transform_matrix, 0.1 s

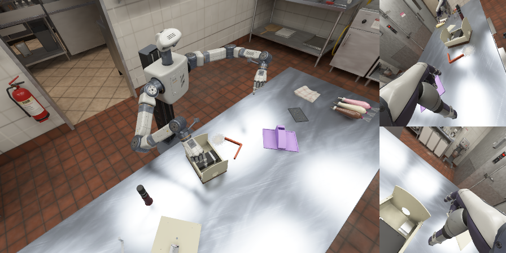R 579 -398 230, 17 -5 -98, 95 -25 17, 66, tips 15 -9 124, 15 102 125, 6 43 74, -10 40 66, -21 39 60. L 580 302 229, 4 -17 -98, -25 95 -17, 67, tips 15 9 124, 15 -103 125, 6 -43 74, -10 -40 66, -21 -39 60. Base. Camera 889 -801 1075, -43 50 -75, 80 60 -7
right matrix: 0.257 0.952 0.168 0.579 0.967 -0.252 -0.048 -0.398 -0.004 0.174 -0.985 0.230; gripper: 0.066; thumb: 0.015 -0.009 0.124; index: 0.015 0.102 0.125; middle: 0.006 0.043 0.074; ring: -0.010 0.040 0.066; little: -0.021 0.039 0.060
left matrix: -0.967 -0.252 0.041 0.580 -0.255 0.952 -0.169 0.302 0.003 -0.174 -0.985 0.229; gripper: 0.067; thumb: 0.015 0.009 0.124; index: 0.015 -0.103 0.125; middle: 0.006 -0.043 0.074; ring: -0.010 -0.040 0.066; little: -0.021 -0.039 0.060
base: 0.000 0.000 0.000

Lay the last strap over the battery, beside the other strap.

right matrix: 0.256 0.952 0.168 0.579 0.967 -0.252 -0.047 -0.398 -0.002 0.175 -0.985 0.230; middle: 0.006 0.044 0.074; ring: -0.010 0.041 0.065
left matrix: -0.967 -0.251 0.041 0.579 -0.255 0.952 -0.168 0.301 0.003 -0.173 -0.985 0.229; thumb: 0.015 0.009 0.125; little: -0.021 -0.039 0.059
base: -0.015 -0.060 0.018
